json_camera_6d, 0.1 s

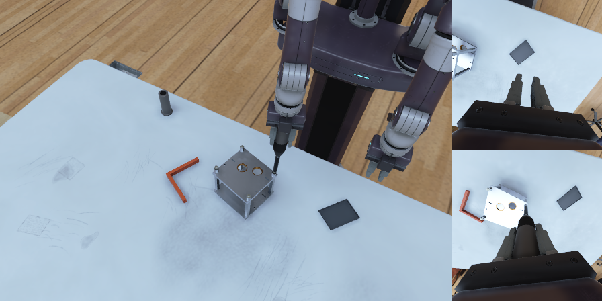R 155 -29 982, 0 64 77, 99 12 -10, 38. L 404 62 952, 0 58 81, 90 35 -25, 22. Base. Camera 1863, 0 -58 -81
{"right": {"position": [0.155, -0.029, 0.982], "rotation": [0.159, -0.760, 0.630, 0.987, 0.125, -0.099], "gripper": 0.038}, "left": {"position": [0.404, 0.062, 0.952], "rotation": [0.427, -0.738, 0.523, 0.904, 0.345, -0.251], "gripper": 0.022}, "base": [0.000, 0.000, 0.000]}

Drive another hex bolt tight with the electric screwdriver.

{"right": {"position": [0.155, -0.026, 0.987], "rotation": [0.159, -0.760, 0.630, 0.987, 0.124, -0.099], "gripper": 0.000}, "left": {"position": [0.404, 0.061, 0.952], "rotation": [0.427, -0.738, 0.522, 0.904, 0.345, -0.251], "gripper": 0.022}, "base": [0.000, 0.000, 0.000]}
